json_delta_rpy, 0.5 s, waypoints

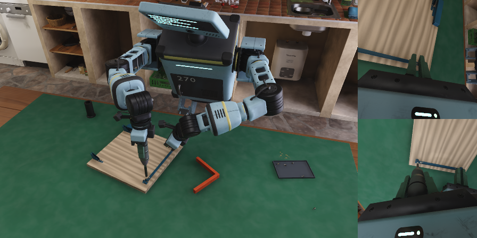R 645 -75 187, 0 -4 -100, -98 -17 0, 35. L 471 -41 81, -31 -54 -79, -95 20 24, 8. Base. Camera 1317 261 889, -76 -23 -60, -27 96 -1

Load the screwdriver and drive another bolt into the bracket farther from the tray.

{"right": {"position": {"x": -62.6, "y": 27.8, "z": 30.5}, "grip": 0.23}, "left": {"position": {"x": 21.5, "y": 107.0, "z": 0.1}, "rotation": {"roll": 22.4, "pitch": 11.1, "yaw": 37.6}}, "base": {"forward": 0.1, "left": 0.4, "turn_left": 0.0}}
